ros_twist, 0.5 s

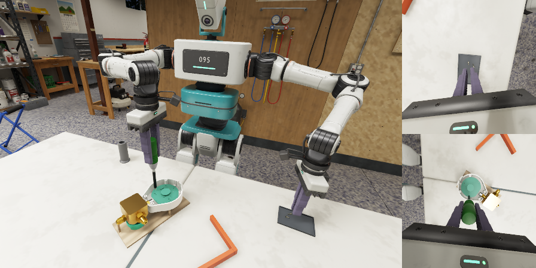R 513 -32 196, -1 1 -100, 100 2 -1, 33. L 403 442 50, 0 0 -100, -99 -17 0, 10. Base. Camera 933 280 540, -84 -30 -45, -36 93 4

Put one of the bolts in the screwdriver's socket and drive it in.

right_twist: {linear: {x: 0.001, y: 0.000, z: -0.006}, angular: {x: 0.00, y: 0.00, z: 0.00}}
right_gripper: {position: 0.000}
left_twist: {linear: {x: 0.000, y: 0.000, z: 0.000}, angular: {x: 0.00, y: 0.00, z: 0.00}}
left_gripper: {position: 0.010}
cmd_vel: {linear: {x: 0.000, y: 0.000}, angular: {z: 0.000}}
